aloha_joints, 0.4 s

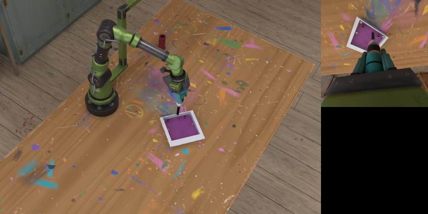R joints -4 5 18 110 -23 61 6, 374 134 205, 24 2 -97, -8 100 0, 39. Camera 841 -889 1657, -29 51 -81, 83 56 6
[-0.078, 0.089, 0.321, 1.922, -0.407, 1.060, 0.098, 0.42]

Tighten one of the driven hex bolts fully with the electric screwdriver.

[0.048, 0.043, 0.229, 1.977, -0.312, 1.043, -0.182, 0.31]
